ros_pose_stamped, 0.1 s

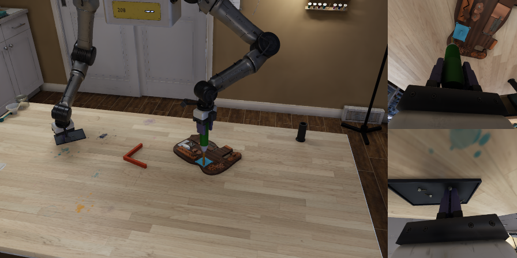R 180 -416 781, -22 -26 -94, 78 -63 -1, 2. L 272 328 979, 0 -1 -100, -89 46 0, 37. Base. Camera 1520 552 1780, -83 -18 -53, -21 98 0
right_pose: {position: {x: 0.1797, y: -0.4164, z: 0.7808}, orientation: {x: 0.888, y: 0.424, z: -0.160, w: 0.073}}
right_gripper: {position: 0.0016}
left_pose: {position: {x: 0.2716, y: 0.3281, z: 0.9789}, orientation: {x: 0.520, y: -0.854, z: 0.003, w: 0.003}}
left_gripper: {position: 0.0368}
base: {forward: 0.0000, left: 0.0000, turn_left: 0.000}

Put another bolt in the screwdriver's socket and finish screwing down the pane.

right_pose: {position: {x: 0.1796, y: -0.4164, z: 0.7798}, orientation: {x: 0.888, y: 0.424, z: -0.159, w: 0.073}}
right_gripper: {position: 0.0002}
left_pose: {position: {x: 0.2714, y: 0.3290, z: 0.9824}, orientation: {x: 0.520, y: -0.854, z: 0.003, w: 0.003}}
left_gripper: {position: 0.0000}
